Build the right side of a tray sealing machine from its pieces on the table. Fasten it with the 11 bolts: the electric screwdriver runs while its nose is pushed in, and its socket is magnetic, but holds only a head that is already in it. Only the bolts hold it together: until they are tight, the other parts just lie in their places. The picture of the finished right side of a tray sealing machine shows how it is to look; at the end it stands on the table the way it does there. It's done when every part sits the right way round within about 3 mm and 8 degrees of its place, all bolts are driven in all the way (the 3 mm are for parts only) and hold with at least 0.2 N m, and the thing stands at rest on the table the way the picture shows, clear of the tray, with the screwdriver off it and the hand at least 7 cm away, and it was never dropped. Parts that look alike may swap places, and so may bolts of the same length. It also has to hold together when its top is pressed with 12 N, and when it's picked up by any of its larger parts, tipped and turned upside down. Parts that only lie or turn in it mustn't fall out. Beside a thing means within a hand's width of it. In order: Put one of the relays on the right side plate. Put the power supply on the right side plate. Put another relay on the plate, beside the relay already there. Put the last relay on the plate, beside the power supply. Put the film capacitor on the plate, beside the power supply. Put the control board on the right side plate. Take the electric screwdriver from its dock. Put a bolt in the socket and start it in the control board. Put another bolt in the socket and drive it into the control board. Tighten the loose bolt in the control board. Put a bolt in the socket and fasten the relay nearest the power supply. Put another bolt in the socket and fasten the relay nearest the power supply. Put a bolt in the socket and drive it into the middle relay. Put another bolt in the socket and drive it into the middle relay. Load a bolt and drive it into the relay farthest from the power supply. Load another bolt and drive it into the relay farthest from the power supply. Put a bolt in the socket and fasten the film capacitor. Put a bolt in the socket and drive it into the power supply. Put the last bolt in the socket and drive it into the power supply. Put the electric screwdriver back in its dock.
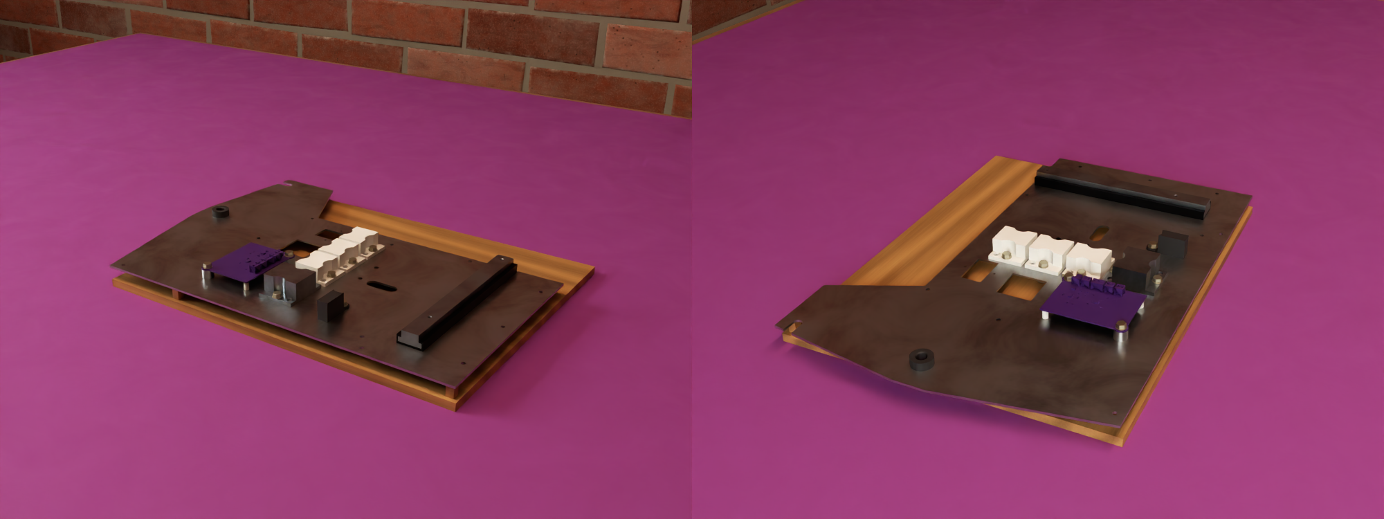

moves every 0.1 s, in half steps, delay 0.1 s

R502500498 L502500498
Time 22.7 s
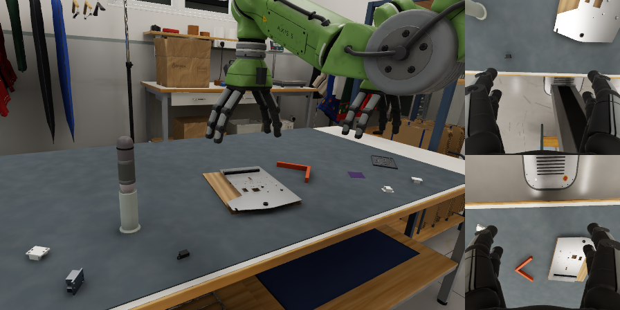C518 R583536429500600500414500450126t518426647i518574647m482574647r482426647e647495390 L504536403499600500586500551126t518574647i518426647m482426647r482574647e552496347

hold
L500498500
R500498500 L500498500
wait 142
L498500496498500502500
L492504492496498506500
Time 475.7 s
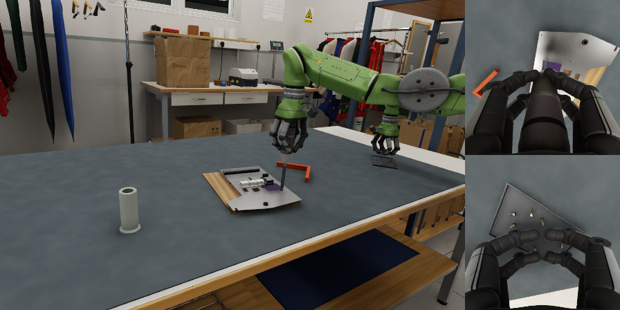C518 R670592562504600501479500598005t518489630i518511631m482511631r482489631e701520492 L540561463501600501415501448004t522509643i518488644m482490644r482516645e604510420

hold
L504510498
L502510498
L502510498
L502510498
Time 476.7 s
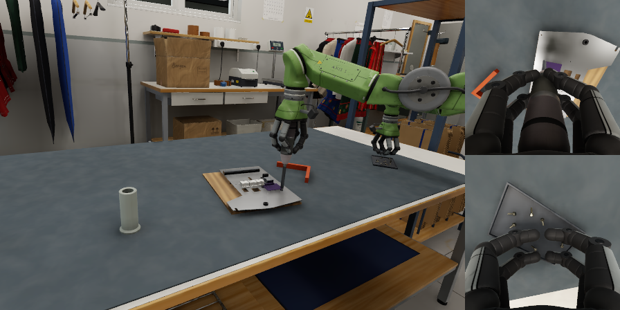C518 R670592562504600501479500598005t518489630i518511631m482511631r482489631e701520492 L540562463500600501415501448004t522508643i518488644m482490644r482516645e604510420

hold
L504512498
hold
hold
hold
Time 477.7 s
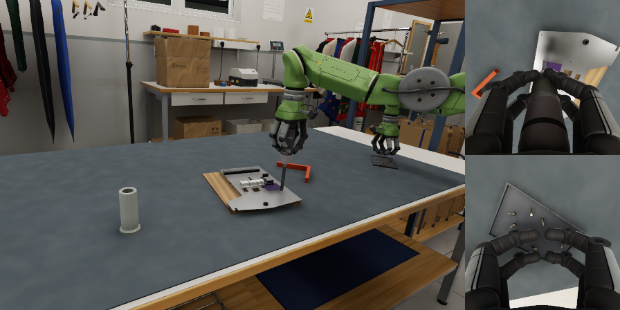C518 R670592562504600501479500598005t518489630i518511631m482511631r482489631e701520492 L540562463500600501415501448004t522508643i518488644m482490644r482516645e604510420

hold
hold
hold
hold
hold
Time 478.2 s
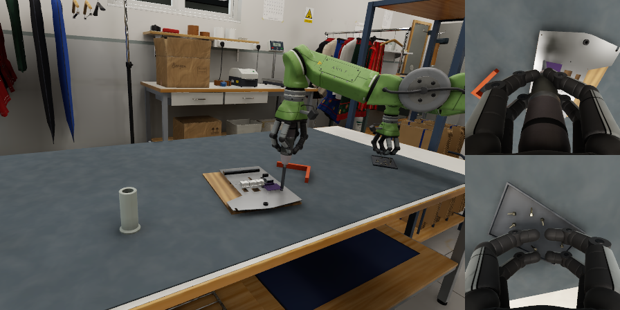C518 R670592562504600501479500598005t518489630i518511631m482511631r482489631e701520492 L540562463500600502415501448003t522508643i518488644m482490644r482516645e604510420

L502514498
hold
hold
hold
hold
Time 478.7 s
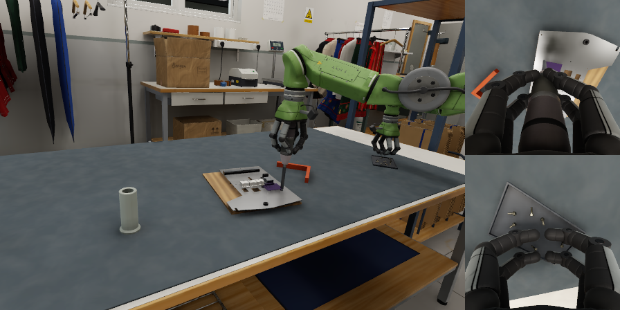C518 R670592562504600501479500598005t518489630i518511631m482511631r482489631e701520492 L540562463500600501415501448003t522508643i518488644m482490644r482516645e604510420

hold
hold
Le504480498
L504510496
L504502496
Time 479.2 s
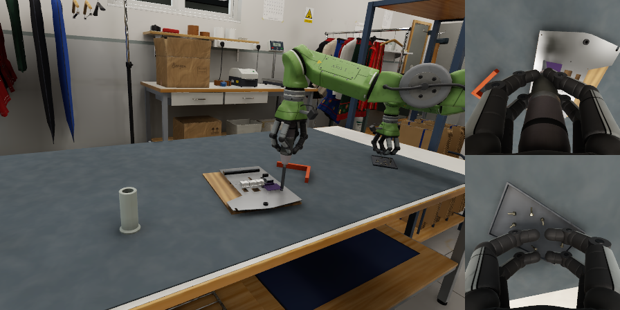C518 R670591562504600501479500598005t518489630i518511631m482511631r482489631e701518493 L540562463501600501415501448003t522508643i518488644m482490644r482516645e604508420

L504490496
L504472496
L502464498
L502460498
L506476498
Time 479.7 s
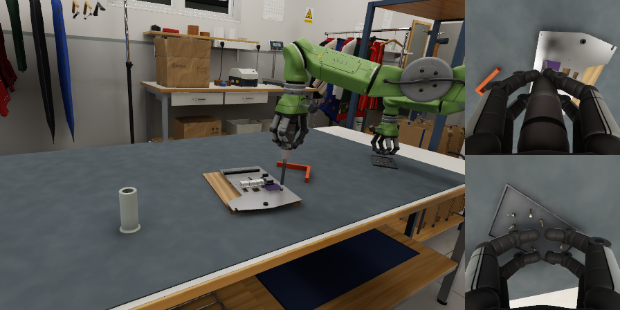C518 R670592562504600501479500598005t518489630i518511631m482511631r482489631e701518493 L540557463501600501415501448003t522508643i518488644m482490644r482516645e604504419

hold
hold
hold
hold
hold
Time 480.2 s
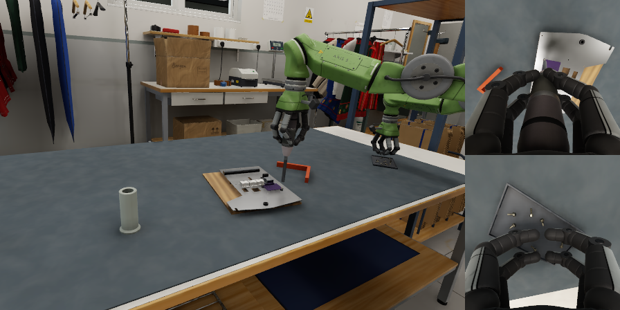C518 R670592562504600501479500598005t518489630i518511631m482511631r482489631e701518493 L540555463501600501415501448003t522508643i518488644m482490644r482516645e604503419

hold
hold
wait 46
R502500498
R502504498
R502512500
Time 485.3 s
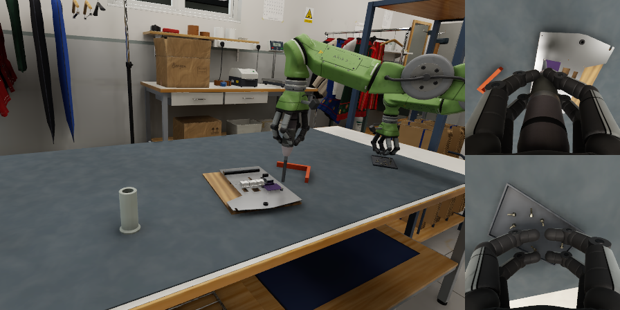C518 R670592562504600501479500598005t518489630i518511631m482511631r482489631e701518493 L540555463501600501415501448003t522508643i518488644m482490644r482516645e604503419

R502520500
R502524500502502500500
R500524502
R500524500
R502518498
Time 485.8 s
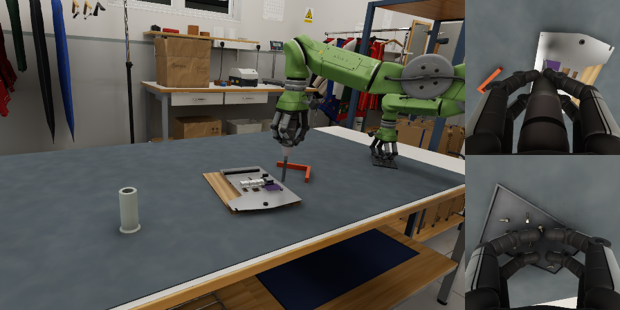C518 R670599563504600501480500598005t518489630i518511631m482511631r482489631e700519494 L540555463501600501415501448003t522508643i518488644m482490644r482516645e604503419

R504510498
R502504498
R502504496
Rt500499501
Ri500501501
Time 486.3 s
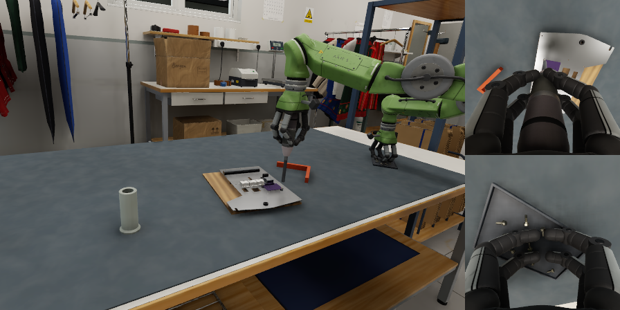C518 R670600563504600502480499598005t518490630i518510630m482511631r482489631e700520494 L540555463501600501415501448003t522508643i518488644m482490644r482516645e604503419

Rt500504501i500496501m500495500r500504500
Rr500505500
Rt500504501i500496501m500495500r500505500
Rt500499500i500499500m500499499r500501499
Rt500501499i500496498m500495497r500504497
Rt500502498i500495497m500495496
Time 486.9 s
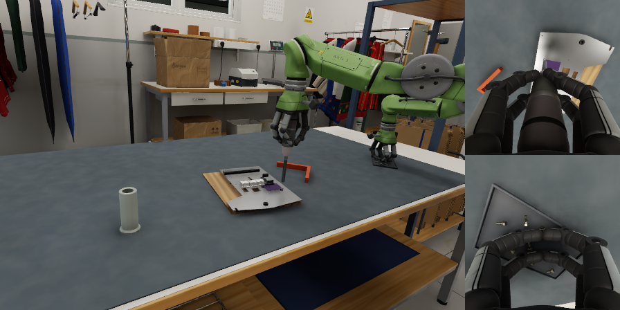C518 R669600563504600502480499598000t518493630i518507631m482507631r482493631e700520494 L540555463501600501415501448003t522508643i518488644m482490644r482516645e604503419

Rm500495497r500505497
Rm500495497r500505497
Rt500504498i500494497m500494497r500506497
Ri500493496m500493496r500507496
Ri500492496
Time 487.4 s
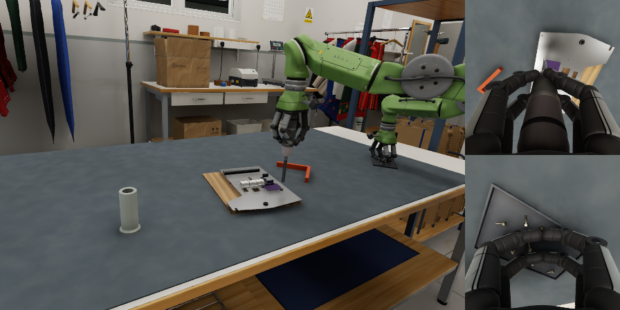C518 R669600563504600502480499598000t518493629i518507630m482506630r482494629e700520494 L540555463501600501415501448003t522508643i518488644m482490644r482516645e604503419

Rt500505497m500492495r500508495
R504502498i500491495m500491495r500509495
R504498498t500506496i500490494m500490494r500510494
R504490498i500489494
R502482498t500507496m500489493r500511493
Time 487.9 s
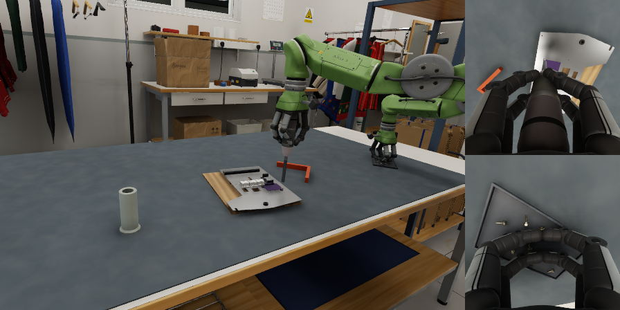C518 R670600563504600501480499598000t518493629i518506630m482506630r482494629e700520494 L540555463501600501415501448003t522508643i518488644m482490644r482516645e604503419

R502476498i500488493m500488493r500512493
R502474498t500508495i500488492m500487492r500513492
R502478498
R502486498
R502492498
